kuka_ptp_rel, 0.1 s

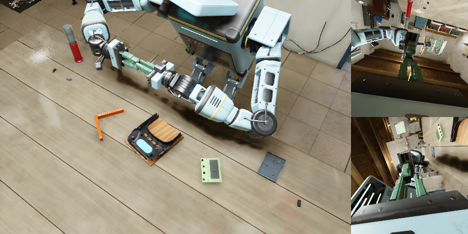R joints 88 72 -65 123 -9 41 -2, 412 -142 264, 1 100 2, 0 2 -100, 26. L joints 90 27 -66 118 94 -21 -24, 414 -117 273, -1 -100 1, 100 -1 1, 11. Torso joints 354. Base. Camera 1034 471 1062, -49 -34 -80, -56 83 -1

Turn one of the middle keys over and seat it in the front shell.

R: PTP_REL {A1 0.02, A2 0.03, A3 0.02, A4 0.05, A5 0.01, A6 -0.03, A7 0.05}
R: GRIP(38.0)
L: GRIP(9.4)
